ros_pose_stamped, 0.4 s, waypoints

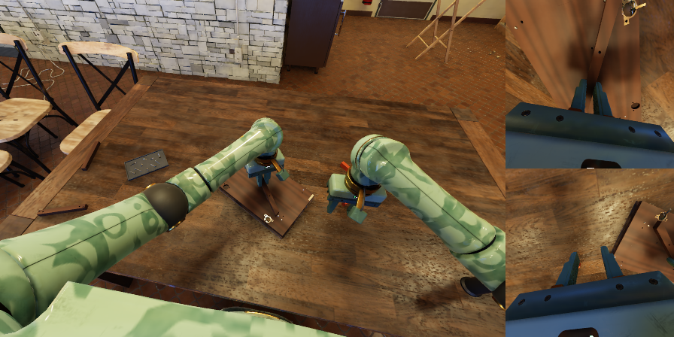R 412 -174 893, 0 1 -100, 0 100 1, 40. L 517 43 819, 0 0 -100, -48 87 0, 13. Base. Camera 130 12 1396, 60 10 -79, 16 -99 0
right_pose: {position: {x: 0.4123, y: -0.1738, z: 0.8933}, orientation: {x: 0.000, y: -1.000, z: -0.003, w: 0.001}}
right_gripper: {position: 0.0397}
left_pose: {position: {x: 0.5173, y: 0.0426, z: 0.8195}, orientation: {x: 0.250, y: -0.968, z: -0.001, w: 0.001}}
left_gripper: {position: 0.0134}
base: {forward: 0.0000, left: 0.0000, turn_left: 0.000}

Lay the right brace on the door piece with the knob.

right_pose: {position: {x: 0.4120, y: -0.1739, z: 0.8932}, orientation: {x: 0.000, y: -1.000, z: -0.003, w: 0.002}}
left_pose: {position: {x: 0.5180, y: 0.0401, z: 0.8172}, orientation: {x: 0.254, y: -0.967, z: 0.000, w: 0.002}}
left_gripper: {position: 0.0000}
base: {forward: 0.0000, left: 0.0002, turn_left: 0.000}
